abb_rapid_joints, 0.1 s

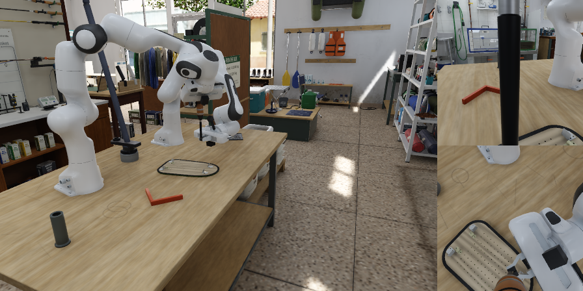R joints 15 6 21 113 35 73 65, 442 47 341, -43 39 -81, 67 74 0, 33. L joints -17 31 31 134 80 77 20, 443 58 156, -26 -97 -1, -97 26 0, 2. Camera 1134 -1221 605, -40 86 -32, 91 42 -2
T_ROB_R: MoveAbsJ [15.4,5.7,21.5,113.1,34.7,72.5,65.2], vmax, fine, tool0;
T_ROB_R: g_MoveTo 32.8;
T_ROB_L: MoveAbsJ [-17.1,30.9,30.5,134.4,79.8,76.8,20.3], vmax, fine, tool0;
T_ROB_L: g_MoveTo 1.6;

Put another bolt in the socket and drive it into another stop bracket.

T_ROB_R: MoveAbsJ [15.4,5.5,21.5,113.1,34.6,72.7,65.5], vmax, fine, tool0;
T_ROB_R: g_MoveTo 22.8;
T_ROB_L: MoveAbsJ [-17.2,31.0,30.6,134.4,79.8,77.3,20.0], vmax, fine, tool0;
T_ROB_L: g_MoveTo 5.3;
